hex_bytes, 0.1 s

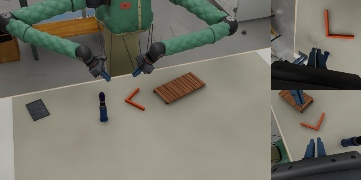R -145 1184 1381, 59 81 -3, -4 -1 -100, 9. L 4 1169 1401, -58 82 3, 45 34 -82, 5. Base. Camera 1357, 0 68 74, 100 -1 0

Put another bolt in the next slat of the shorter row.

6F98677987FA7907F1E9A90887C7987B88426F7FF9800800800
